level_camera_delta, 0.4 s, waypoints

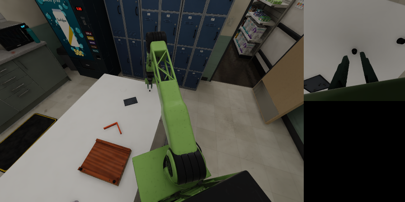R -25 921 978, -2 100 -5, 99 2 16, 32. Base. Head -19 50. Camera 964, 0 77 64, 100 0 0

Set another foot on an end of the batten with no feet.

R501543497505494499499 B500500500 E501500
